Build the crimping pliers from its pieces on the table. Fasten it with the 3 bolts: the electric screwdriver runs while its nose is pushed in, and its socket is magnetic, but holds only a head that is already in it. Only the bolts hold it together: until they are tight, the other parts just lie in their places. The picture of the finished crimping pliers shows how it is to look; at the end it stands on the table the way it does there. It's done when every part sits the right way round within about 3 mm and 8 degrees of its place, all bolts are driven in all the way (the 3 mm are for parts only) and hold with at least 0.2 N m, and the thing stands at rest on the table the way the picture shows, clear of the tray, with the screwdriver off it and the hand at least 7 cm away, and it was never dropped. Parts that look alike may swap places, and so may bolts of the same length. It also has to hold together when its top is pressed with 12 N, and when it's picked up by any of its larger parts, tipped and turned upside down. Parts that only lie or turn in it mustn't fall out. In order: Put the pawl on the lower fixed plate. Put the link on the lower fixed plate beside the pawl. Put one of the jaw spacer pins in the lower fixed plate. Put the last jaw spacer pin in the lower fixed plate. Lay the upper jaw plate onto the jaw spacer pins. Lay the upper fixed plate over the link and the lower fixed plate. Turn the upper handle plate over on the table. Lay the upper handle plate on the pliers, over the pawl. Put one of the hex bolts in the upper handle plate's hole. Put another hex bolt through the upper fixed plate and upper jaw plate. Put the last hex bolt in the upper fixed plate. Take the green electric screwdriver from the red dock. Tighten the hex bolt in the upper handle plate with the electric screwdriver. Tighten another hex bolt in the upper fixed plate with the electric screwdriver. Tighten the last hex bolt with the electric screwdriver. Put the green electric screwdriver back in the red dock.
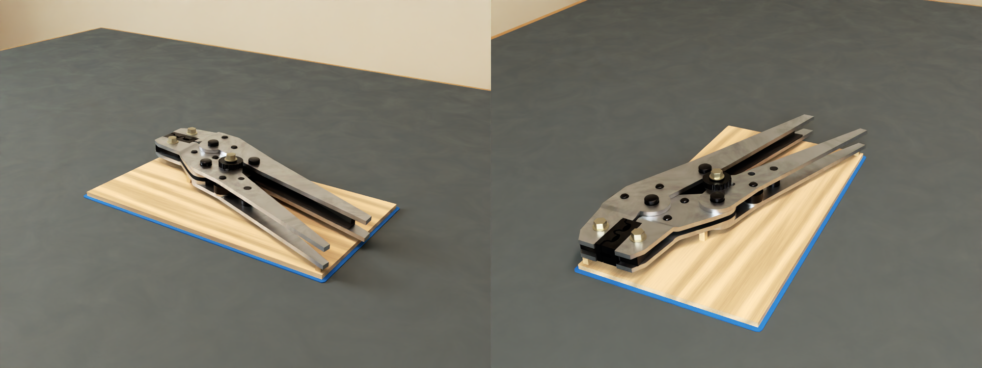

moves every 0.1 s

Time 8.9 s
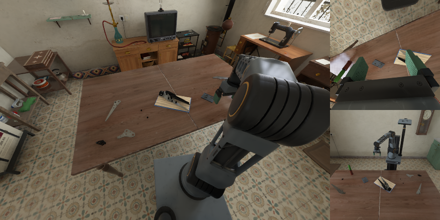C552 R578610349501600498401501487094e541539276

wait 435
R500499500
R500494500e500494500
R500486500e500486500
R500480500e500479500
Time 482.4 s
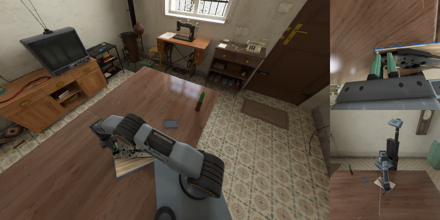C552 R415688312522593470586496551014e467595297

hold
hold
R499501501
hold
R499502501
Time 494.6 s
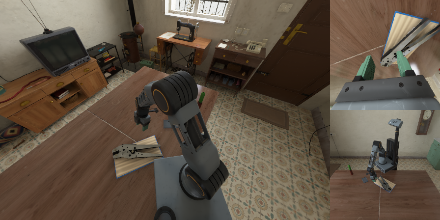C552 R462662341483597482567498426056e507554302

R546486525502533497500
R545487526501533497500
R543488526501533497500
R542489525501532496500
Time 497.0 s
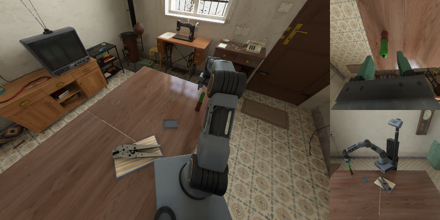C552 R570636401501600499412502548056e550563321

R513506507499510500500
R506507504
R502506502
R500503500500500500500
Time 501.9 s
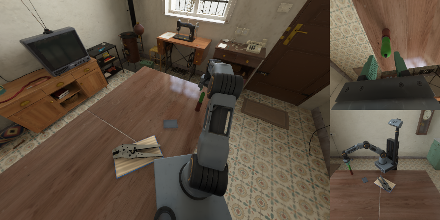C552 R573642403501600498417502556044e552568324

R499518501
R499518501
R499518500
R500516500
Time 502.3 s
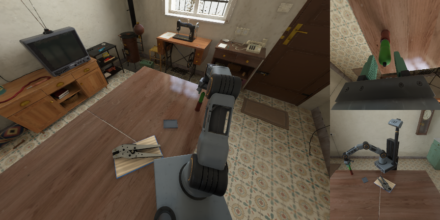C552 R573649403501600499417502556044e552570326

R500517500
R500515500
R500512500
R500508500
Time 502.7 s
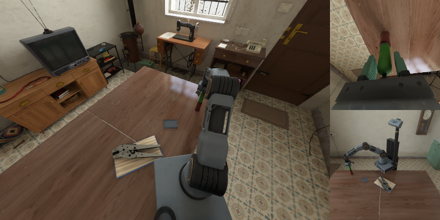C552 R573655403501600499417502556044e552572327

R500507500500500500460
R500503500500500500460
R500501500500500500460
hold
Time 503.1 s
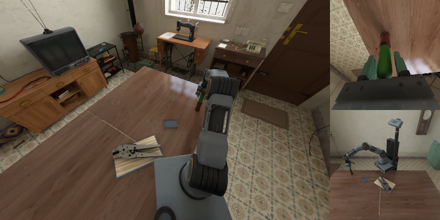C552 R573657403501600499417502556043e552573328

hold
R500500500500500500466
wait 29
R500499500
R501497500
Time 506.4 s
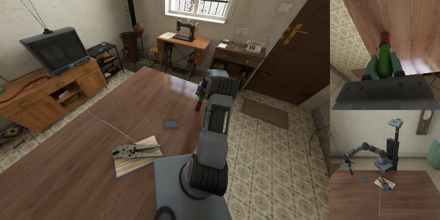C552 R573657403501600499417502556031e552573328

R501493500
R501488499
R501481500
R501473501
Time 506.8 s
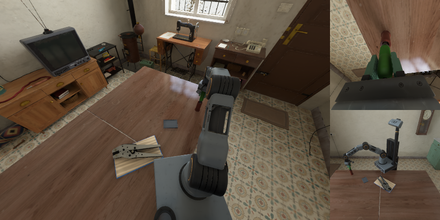C552 R573651403501600499417502556031e552572327

R500465502
R499460500
R495459498
R492462495500499500500
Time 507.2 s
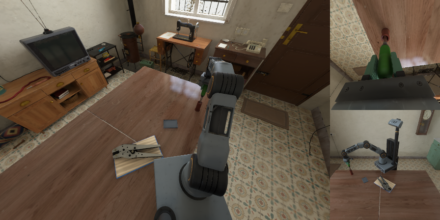C552 R572635403501600499417502556031e551567323

R486469491500497500500
R481478485500495500500
R474486478500493500500
R467492472500492500500
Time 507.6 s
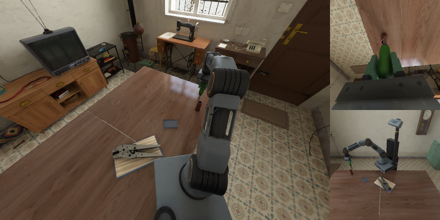C552 R565628397501600499414502550031e547558316

R461497469500491500500
R458500468500490500500
R457502466499490501500
R457502463499490501500
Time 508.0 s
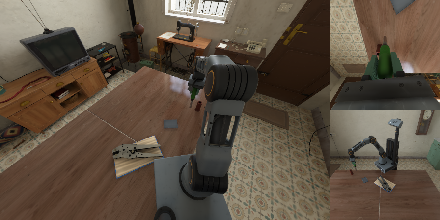C552 R545628383501600499407501536031e540549304

R457502464500490500500
R457502465500490500500
R457503466499490501500
R456504466499490501500
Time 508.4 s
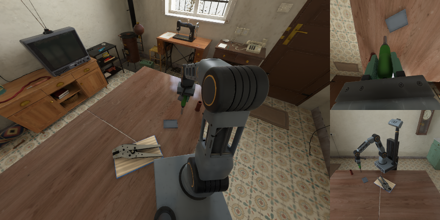C552 R527629368501600499402501522031e534543292

R457503467500490500500
R459501469500490500500
R460500469500490501500
R459501468499490501500
